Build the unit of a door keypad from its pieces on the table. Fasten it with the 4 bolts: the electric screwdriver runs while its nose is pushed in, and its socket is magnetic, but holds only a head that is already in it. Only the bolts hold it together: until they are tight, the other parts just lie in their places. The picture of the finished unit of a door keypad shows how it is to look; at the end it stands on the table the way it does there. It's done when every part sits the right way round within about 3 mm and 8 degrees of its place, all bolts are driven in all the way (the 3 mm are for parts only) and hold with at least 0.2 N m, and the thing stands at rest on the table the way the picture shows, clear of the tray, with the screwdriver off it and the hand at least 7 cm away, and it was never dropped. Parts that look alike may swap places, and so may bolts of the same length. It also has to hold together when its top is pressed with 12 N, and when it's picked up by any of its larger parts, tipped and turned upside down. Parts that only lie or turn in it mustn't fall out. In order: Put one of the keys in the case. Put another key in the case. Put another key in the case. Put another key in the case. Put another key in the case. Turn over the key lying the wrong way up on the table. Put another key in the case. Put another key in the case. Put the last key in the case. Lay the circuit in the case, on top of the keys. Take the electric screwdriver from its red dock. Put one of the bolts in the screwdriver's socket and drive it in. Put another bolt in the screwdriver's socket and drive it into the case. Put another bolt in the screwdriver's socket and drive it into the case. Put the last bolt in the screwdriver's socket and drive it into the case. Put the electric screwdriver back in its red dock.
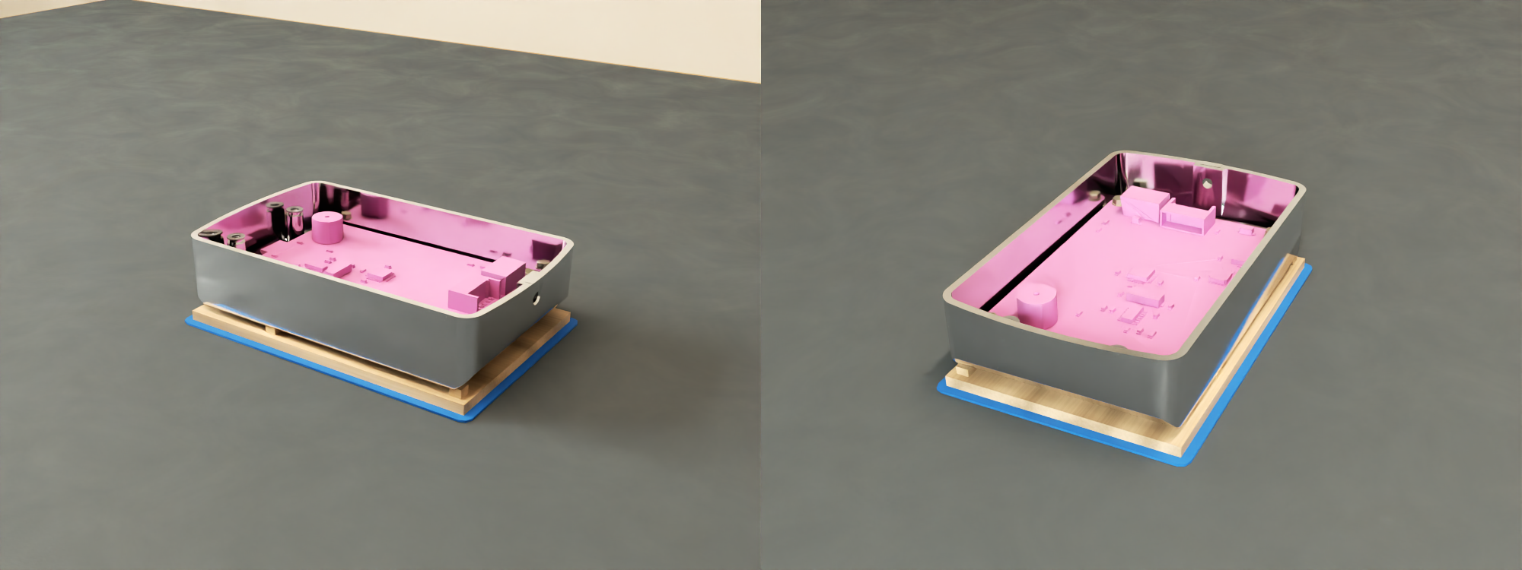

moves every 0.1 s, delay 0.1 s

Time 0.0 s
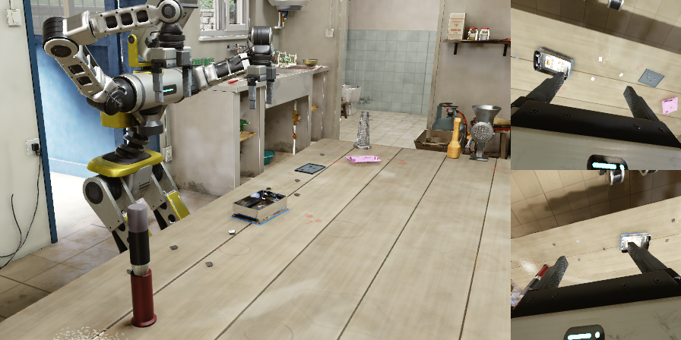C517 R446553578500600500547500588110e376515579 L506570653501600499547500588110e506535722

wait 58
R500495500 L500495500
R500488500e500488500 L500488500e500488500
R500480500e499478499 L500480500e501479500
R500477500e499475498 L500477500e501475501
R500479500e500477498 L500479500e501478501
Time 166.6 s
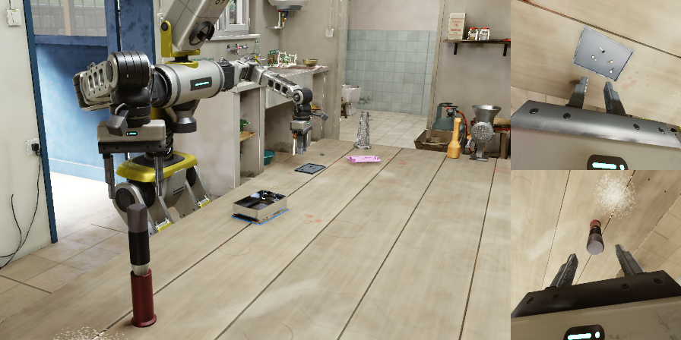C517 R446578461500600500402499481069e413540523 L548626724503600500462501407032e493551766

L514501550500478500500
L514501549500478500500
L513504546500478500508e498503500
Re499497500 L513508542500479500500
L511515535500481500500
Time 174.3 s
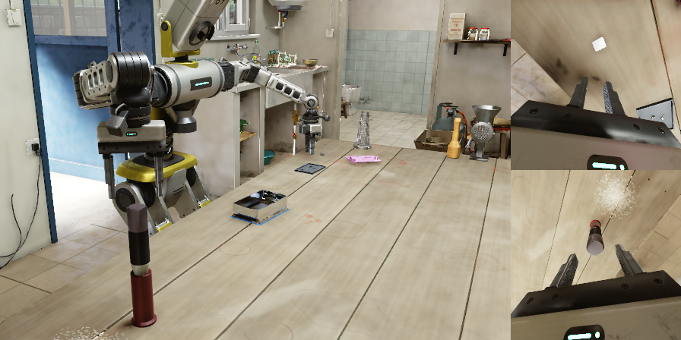C517 R446579461500600499402499481069e413539523 L560638764501600500530500404030e494552766

L518500509500476500500
L521500511500471500500
L522501510500470500500
L520502509500473500500
L515504507500480500500
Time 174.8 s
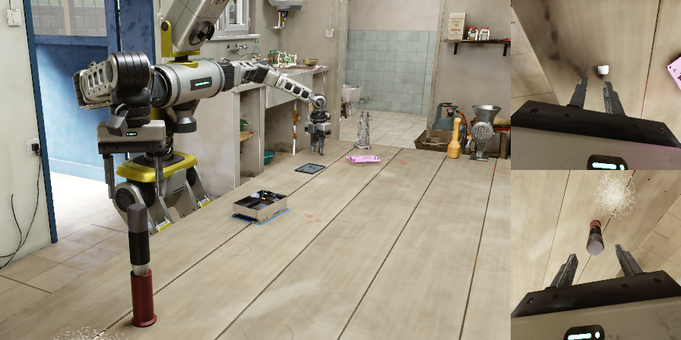C517 R446579461500600499402499481069e413539523 L570638768501600500569500427030e504552762

L509507505501488500500
L505509503
L502510502
hold
L500502500
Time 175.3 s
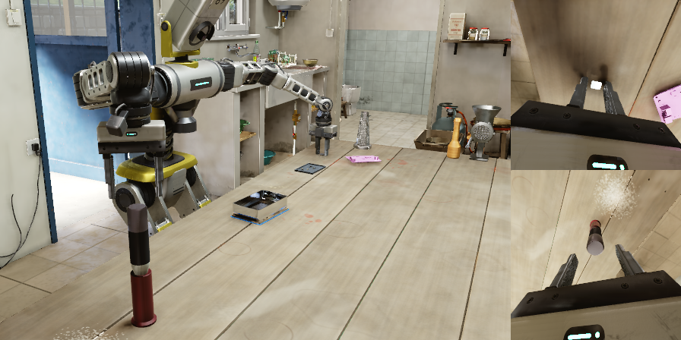C517 R446579461500600499402499481069e413539523 L574642771500600501582500443029e512553757

L500502500500500500500
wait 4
L500500499
L500497499
L500496499
hold
hold
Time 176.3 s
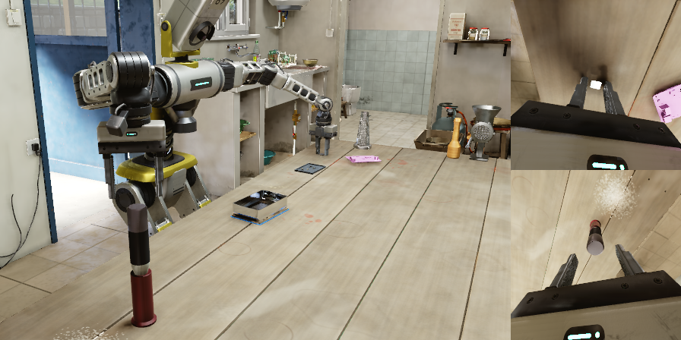C517 R446579461500600499402499481069e413539523 L574641771501600501582500443030e511553758

hold
hold
L500499500500500500477
hold
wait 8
L498493496500503500500
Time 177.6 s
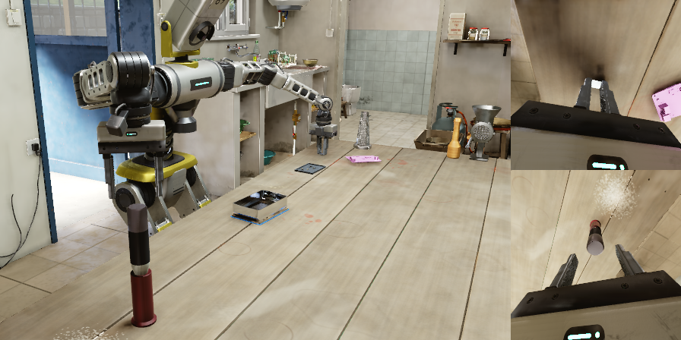C517 R446579461500600499402499481069e413539523 L574640771501600501582500443017e511553758

L496481489499509501500
L491472479499515501500
L487470469499518501500
L483477461498520502500
L481488456498521502500e485503506
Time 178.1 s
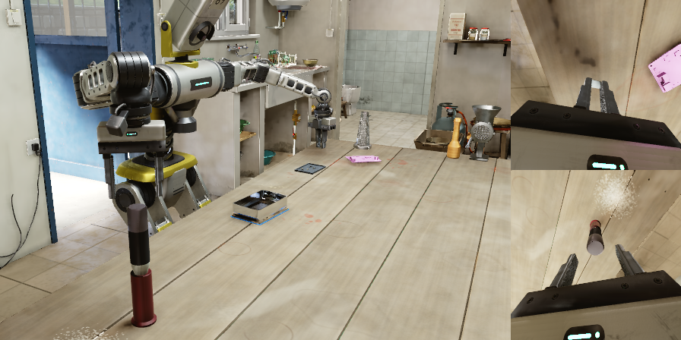C517 R446579461500600499402499481069e413539523 L571630762500600500569500428017e503551763

L480496454498521502500
L478499453498520502500
L477501453498519502500
L478501452498519501500
L478501451498521502500
